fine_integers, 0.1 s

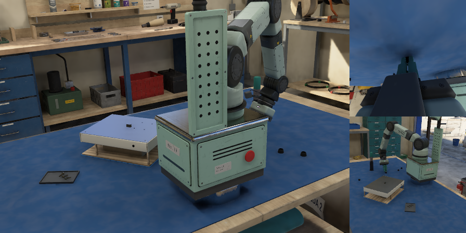R 225 -353 22, 4 52 -85, -100 7 0, 8. Camera -847 588 608, 82 -46 -34, -50 -86 -5
22458,-35306,2218,-18347,19676,5176,817

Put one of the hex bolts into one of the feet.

22454,-35293,2140,-18349,19687,5157,0
